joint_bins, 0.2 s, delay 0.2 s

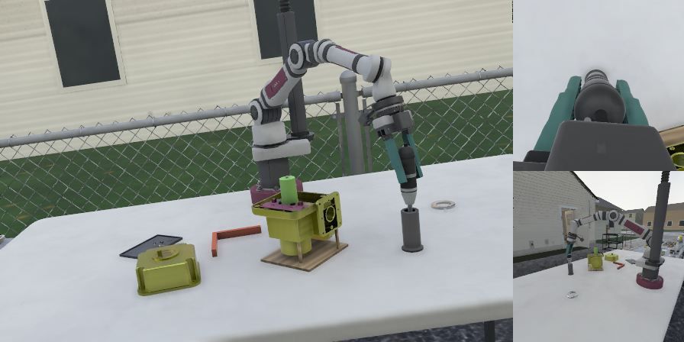R joints -28 52 53 -18 65 -18, 545 283 933, 29 15 -95, 46 -89 0, 35. Camera 1689 -28 1258, -97 -2 -23, 2 99 -14

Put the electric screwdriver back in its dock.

128 130 131 130 122 130 1
